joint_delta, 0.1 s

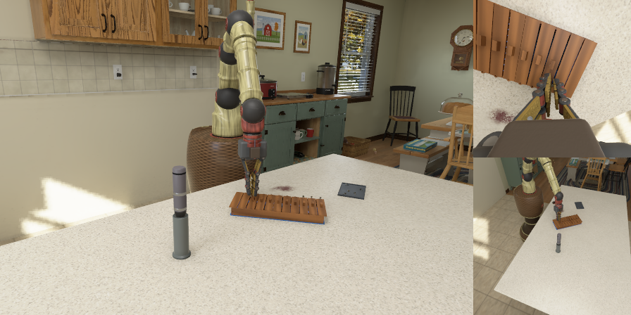R joints 32 20 35 87 1 39 -2, 525 -300 54, 1 1 -100, -51 -86 -1, 4. Torso joints 154. Base. Camera 1307 -1064 474, -72 64 -27, 66 75 2

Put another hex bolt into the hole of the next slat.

R500493496502498510501497
